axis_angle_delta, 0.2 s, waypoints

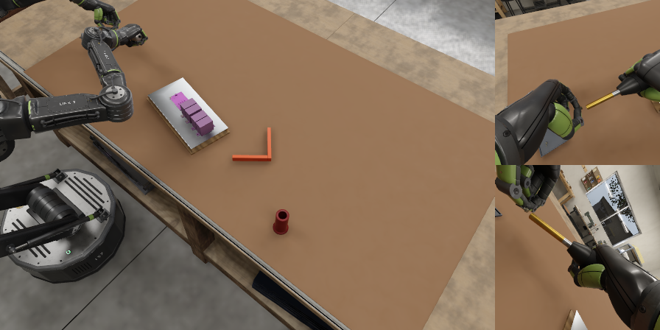R 615 -122 884, 42 -23 -88, 90 24 37, 0, tips 36 65 102, 20 36 70, 5 35 69, -9 31 65, -22 30 62. L 592 33 885, -25 -48 -84, -96 6 26, 0, tips 18 -40 106, 19 -52 108, 7 -45 63, -10 -43 56, -22 -42 51. Base. Camera -36 -1171 1863, 42 35 -84, 64 -77 0

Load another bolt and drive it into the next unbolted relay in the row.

right position: 0.2 0.2 0.0; rotation: 0.80 0.59 0.03 0.2; thumb: -0.2 0.4 -0.2; index: 0.1 0.7 -1.4; middle: 0.0 0.8 -1.1; ring: -0.1 1.0 -1.3; little: 0.1 1.0 -1.2
left position: 0.0 0.0 0.0; thumb: 0.2 -1.4 -0.9; index: 0.3 1.3 -0.8; middle: 0.0 0.1 0.1; ring: 0.0 0.0 0.0; little: 0.0 0.0 0.0
base: 0.0 0.0 0.0
